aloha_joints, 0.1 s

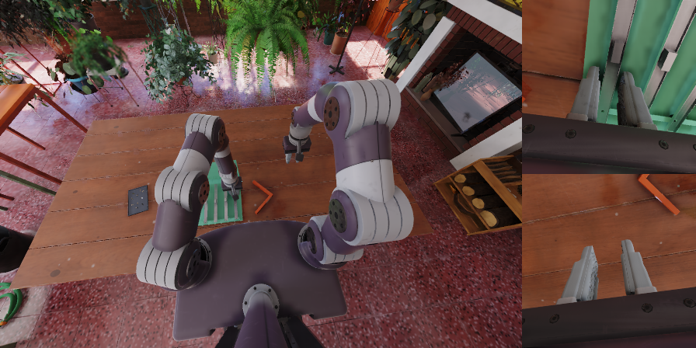R joints 0 4 42 94 0 40 0, 410 -190 1012, -1 0 -100, -1 100 0, 30. L joints -17 62 11 105 2 3 16, 395 84 775, 0 0 -100, -1 100 0, 25. Torso joints 757. Base. Camera 9 -9 1616, 49 -6 -87, -12 -99 0
[-0.302, 1.087, 0.184, 1.825, 0.033, 0.046, 0.276, 0.26, 0.002, 0.074, 0.733, 1.649, -0.001, 0.690, -0.006, 0.32, 0.757, 0.000, 0.000, 0.000]

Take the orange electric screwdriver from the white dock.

[-0.303, 1.070, 0.183, 1.838, 0.030, 0.051, 0.279, 0.26, 0.002, 0.074, 0.733, 1.649, -0.001, 0.689, -0.006, 0.32, 0.758, 0.000, 0.000, 0.000]
